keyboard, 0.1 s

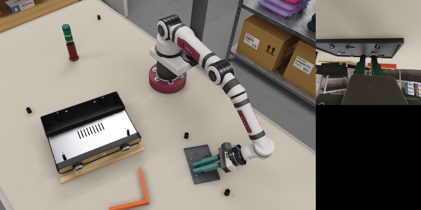R 151 953 520, -81 58 3, -3 0 -100, 12. Camera 970, 1 76 65, 100 -1 0

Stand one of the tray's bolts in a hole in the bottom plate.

-
